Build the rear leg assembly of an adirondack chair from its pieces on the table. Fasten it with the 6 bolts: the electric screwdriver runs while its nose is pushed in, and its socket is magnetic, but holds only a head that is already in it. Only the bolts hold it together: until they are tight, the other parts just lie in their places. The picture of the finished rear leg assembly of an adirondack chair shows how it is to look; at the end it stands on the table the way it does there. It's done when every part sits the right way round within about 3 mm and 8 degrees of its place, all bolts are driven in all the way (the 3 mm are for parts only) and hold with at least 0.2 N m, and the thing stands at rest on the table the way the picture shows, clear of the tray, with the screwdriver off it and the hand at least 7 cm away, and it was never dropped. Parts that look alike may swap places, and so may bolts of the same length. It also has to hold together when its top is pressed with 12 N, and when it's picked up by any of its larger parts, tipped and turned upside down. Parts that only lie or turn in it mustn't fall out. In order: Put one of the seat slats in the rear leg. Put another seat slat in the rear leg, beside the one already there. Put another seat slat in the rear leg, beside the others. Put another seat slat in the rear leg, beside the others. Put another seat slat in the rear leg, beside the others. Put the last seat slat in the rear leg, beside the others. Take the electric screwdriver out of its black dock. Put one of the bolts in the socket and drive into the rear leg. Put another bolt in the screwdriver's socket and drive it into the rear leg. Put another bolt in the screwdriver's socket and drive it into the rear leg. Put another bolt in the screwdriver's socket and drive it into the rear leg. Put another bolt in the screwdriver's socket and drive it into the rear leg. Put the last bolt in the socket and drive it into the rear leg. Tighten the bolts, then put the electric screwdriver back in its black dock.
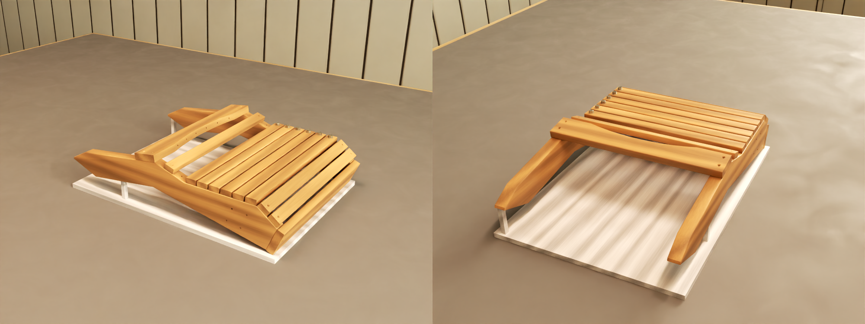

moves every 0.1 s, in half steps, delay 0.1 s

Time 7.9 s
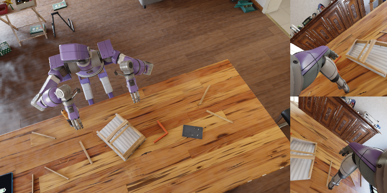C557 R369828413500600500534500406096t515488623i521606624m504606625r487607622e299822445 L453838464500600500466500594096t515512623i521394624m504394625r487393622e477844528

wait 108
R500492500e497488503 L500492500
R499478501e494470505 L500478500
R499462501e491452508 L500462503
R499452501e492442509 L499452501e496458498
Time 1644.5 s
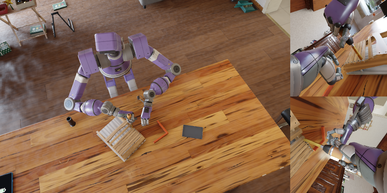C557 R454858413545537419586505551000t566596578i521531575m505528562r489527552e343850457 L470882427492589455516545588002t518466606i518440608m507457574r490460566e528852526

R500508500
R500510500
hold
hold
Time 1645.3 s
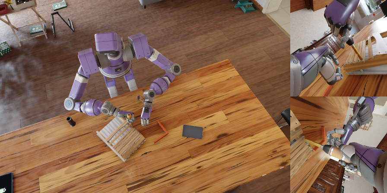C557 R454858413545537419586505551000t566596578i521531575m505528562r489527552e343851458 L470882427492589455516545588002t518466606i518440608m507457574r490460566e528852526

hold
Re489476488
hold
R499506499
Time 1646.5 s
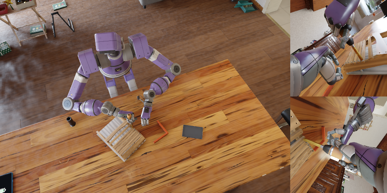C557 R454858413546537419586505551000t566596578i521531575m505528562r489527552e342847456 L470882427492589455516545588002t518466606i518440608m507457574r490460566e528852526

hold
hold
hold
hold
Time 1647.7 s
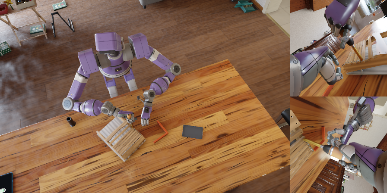C557 R454858413546537419586505551000t566596578i521531575m505528562r489527552e342847456 L470882427492589455516545588002t518466606i518440608m507457574r490460566e528852526

hold
hold
hold
hold
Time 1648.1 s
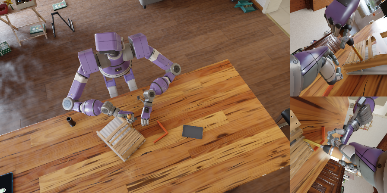C557 R454858413546537419586505551000t566596578i521531575m505528562r489527552e342847456 L470882427492589455516545588002t518466606i518440608m507457574r490460566e528852526

hold
hold
hold
hold
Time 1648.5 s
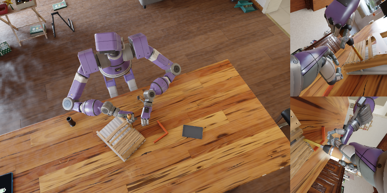C557 R454858413546537419586505551000t566596578i521531575m505528562r489527552e342847456 L470882427492589455516545588002t518466606i518440608m507457574r490460566e528852526

hold
hold
hold
hold
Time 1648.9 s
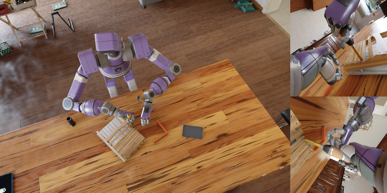C557 R454858413546537419586505551000t566596578i521531575m505528562r489527552e342847456 L470882427492589455516545588002t518466606i518440608m507457574r490460566e528852526

hold
hold
hold
hold
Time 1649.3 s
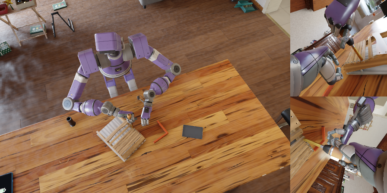C557 R454858413546537419586505551000t566596578i521531575m505528562r489527552e342847456 L470882427492589455516545588002t518466606i518440608m507457574r490460566e528852526

hold
hold
hold
hold
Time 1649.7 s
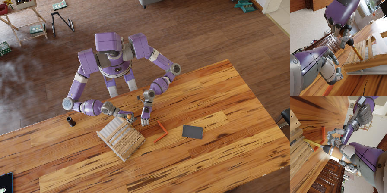C557 R454858413546537419586505551000t566596578i521531575m505528562r489527552e342847456 L470882427492589455516545588002t518466606i518440608m507457574r490460566e528852526

hold
hold
hold
hold
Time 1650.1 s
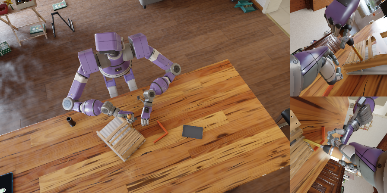C557 R454858413546537419586505551000t566596578i521531575m505528562r489527552e342847456 L470882427492589455516545588002t518466606i518440608m507457574r490460566e528852526

hold
hold
hold
hold
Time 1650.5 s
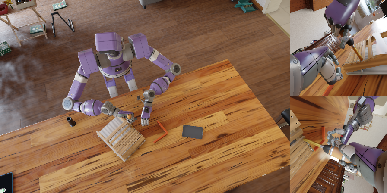C557 R454858413546537419586505551000t566596578i521531575m505528562r489527552e342847456 L470882427492589455516545588002t518466606i518440608m507457574r490460566e528852526

hold
R500508500
hold
hold
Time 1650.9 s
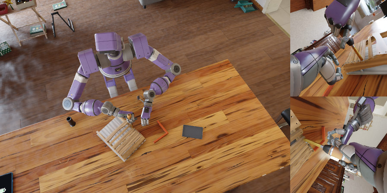C557 R454858413546537419586505551000t566596578i521531575m505528562r489527552e342847456 L470882427492589455516545588002t518466606i518440608m507457574r490460566e528852526

R499508499
hold
hold
R500508497
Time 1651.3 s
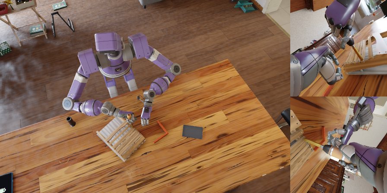C557 R454859413546537419586505551000t566596578i521531575m505528562r489527552e341847456 L470882427492589455516545588002t518466606i518440608m507457574r490460566e528852526

hold
R500508500
R500508500
hold
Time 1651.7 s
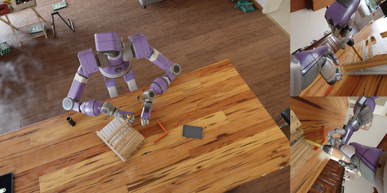C557 R454859413546537419586505551000t566596578i521531575m505528562r489527552e342847456 L470882427492589455516545588002t518466606i518440608m507457574r490460566e528852526

R499510499
hold
R499508499
hold
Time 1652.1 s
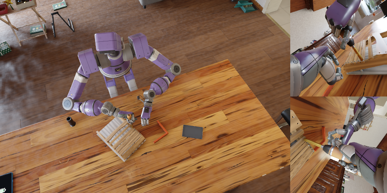C557 R454859413546537419586505551000t566596578i521532575m505528562r489527552e341847456 L470882427492589455516545588002t518466606i518440608m507457574r490460566e528852526

hold
hold
R500510500
hold
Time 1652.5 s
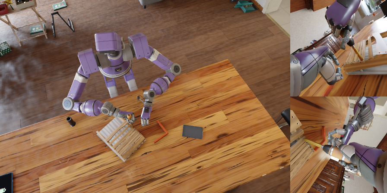C557 R454859413546537419586505551000t566596578i521532575m505528562r489527552e342847456 L470882427492589455516545588002t518466606i518440608m507457574r490460566e528852526

hold
R499508499
hold
hold
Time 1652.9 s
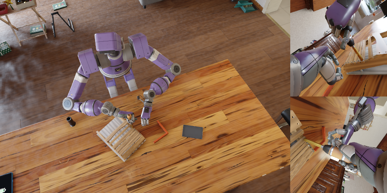C557 R454859413546537419586505551000t566596578i521532575m505528562r489527552e342847456 L470882427492589455516545588002t518466606i518440608m507457574r490460566e528852526

hold
hold
hold
R499510499
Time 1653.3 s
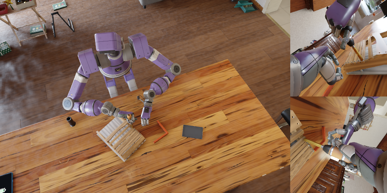C557 R454859413546537419586505551000t566596578i521532575m505528562r489527552e341847456 L470882427492589455516545588002t518466606i518440608m507457574r490460566e528852526

hold
hold
hold
hold
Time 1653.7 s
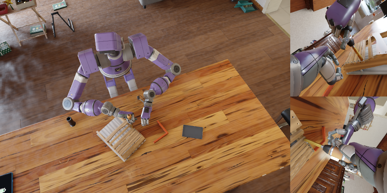C557 R454859413546537419586505551000t566596578i521532575m505528562r489527552e341847456 L470882427492589455516545588002t518466606i518440608m507457574r490460566e528852526

hold
Re494484490
hold
hold
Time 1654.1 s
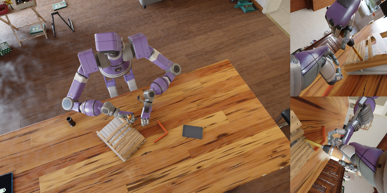C557 R454859413545537419586505551000t566596578i521532575m505528562r489527552e341846455 L470882427492589455516545588002t518466606i518440608m507457574r490460566e528852526

hold
hold
hold
hold
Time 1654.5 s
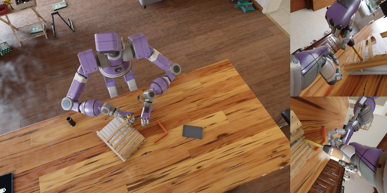C557 R454859413546537419586505551000t566596578i521532575m505528562r489527552e341845454 L470882427492589455516545588002t518466606i518440608m507457574r490460566e528852526

hold
hold
hold
hold
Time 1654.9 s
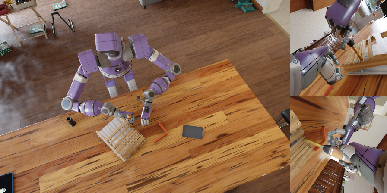C557 R454859413546537419586505551000t566596578i521532575m505528562r489527552e341845454 L470882427492589455516545588002t518466606i518440608m507457574r490460566e528852526

hold
hold
hold
hold
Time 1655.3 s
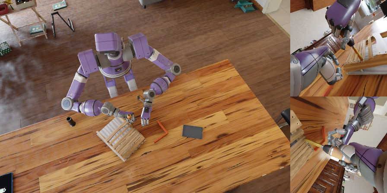C557 R454859413546537419586505551000t566596578i521532575m505528562r489527552e341845454 L470882427492589455516545588002t518466606i518440608m507457574r490460566e528852526

hold
hold
hold
hold
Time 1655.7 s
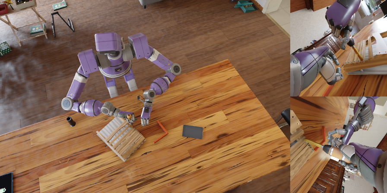C557 R454859413546537419586505551000t566596578i521532575m505528562r489527552e341845454 L470882427492589455516545588002t518466606i518440608m507457574r490460566e528852526

hold
hold
hold
hold
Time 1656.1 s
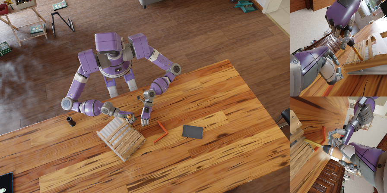C557 R454859413546537419586505551000t566596578i521532575m505528562r489527552e341845454 L470882427492589455516545588002t518466606i518440608m507457574r490460566e528852526

hold
hold
hold
hold
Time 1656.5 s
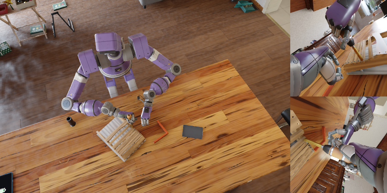C557 R454859413546537419586505551000t566596578i521532575m505528562r489527552e341845454 L470882427492589455516545588002t518466606i518440608m507457574r490460566e528852526

hold
hold
hold
hold
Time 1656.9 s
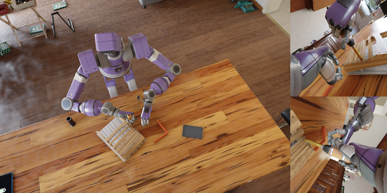C557 R454859413546537419586505551000t566596578i521532575m505528562r489527552e341845454 L470882427492589455516545588002t518466606i518440608m507457574r490460566e528852526

hold
hold
hold
hold
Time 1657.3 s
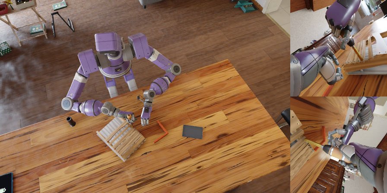C557 R454859413546537419586505551000t566596578i521532575m505528562r489527552e341845454 L470882427492589455516545588002t518466606i518440608m507457574r490460566e528852526

hold
hold
hold
hold
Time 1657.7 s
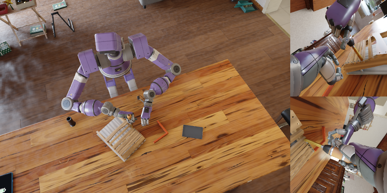C557 R454859413546537419586505551000t566596578i521532575m505528562r489527552e341845454 L470882427492589455516545588002t518466606i518440608m507457574r490460566e528852526

hold
hold
hold
hold
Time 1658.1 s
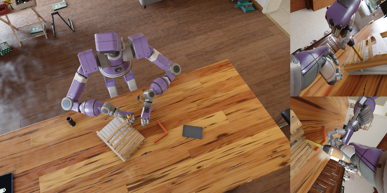C557 R454859413546537419586505551000t566596578i521532575m505528562r489527552e341845454 L470882427492589455516545588002t518466606i518440608m507457574r490460566e528852526

hold
hold
hold
hold
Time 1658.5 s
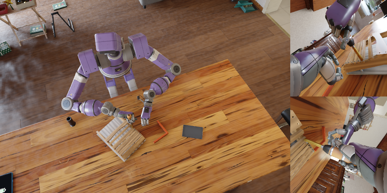C557 R454859413546537419586505551000t566596578i521532575m505528562r489527552e341845454 L470882427492589455516545588002t518466606i518440608m507457574r490460566e528852526

hold
hold
hold
hold
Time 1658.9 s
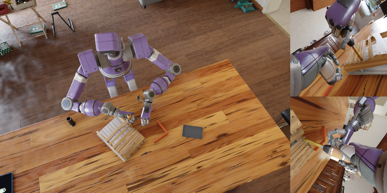C557 R454859413546537419586505551000t566596578i521532575m505528562r489527552e341845454 L470882427492589455516545588002t518466606i518440608m507457574r490460566e528852526

R500508500
R500504500
R499500501
R499498501
